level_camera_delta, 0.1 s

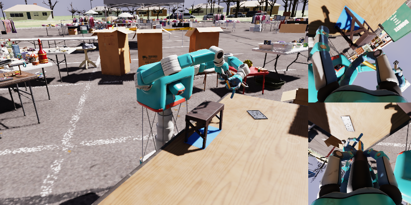R 443 370 1326, 46 76 45, -64 -6 76, 28, tips 0 -20 122, 20 0 123, 0 21 122, -20 0 122. L 507 482 1389, -63 47 -62, 70 1 -71, 0, tips 0 5 111, 84 0 117, 0 -5 110, -84 0 117. Base. Camera 722, -1 38 93, 100 2 0

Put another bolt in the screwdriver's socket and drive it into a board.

R501501501500500500485t501523487i467496478m507469479r526496485 L500500500t500500499i500500500m500503497
